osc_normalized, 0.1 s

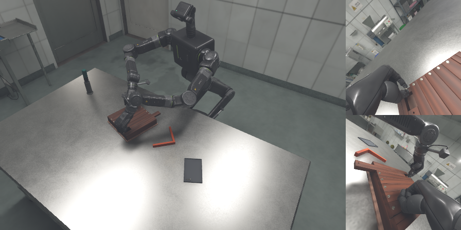R 572 75 36, 22 28 -93, 60 71 36, 0, tips 34 67 98, 21 42 63, 5 40 64, -10 38 59, -22 37 55. L 720 221 58, 0 0 -100, -100 -9 0, 0, tips 14 -37 125, 17 -54 126, 7 -45 69, -10 -42 62, -22 -41 56. Base. Camera 1042 1152 1059, -43 -59 -68, -81 59 1

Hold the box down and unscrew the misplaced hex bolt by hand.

[0.000, 0.000, 0.000, 0.000, 0.000, 0.000, 1.00, 0.000, 0.000, 0.000, 0.000, 0.000, 0.000, 0.000, 0.000, 0.000, 0.000, 0.000, 0.000, 0.000, 0.000, 0.000, 0.000, 0.000, 0.000, 0.000, 0.000, 0.000, 0.95, -0.004, 0.019, -0.002, -0.007, -0.019, 0.000, 0.000, 0.000, 0.000, 0.000, 0.000, 0.000, 0.000, 0.000, 0.000, 0.000, 0.000, 0.000]
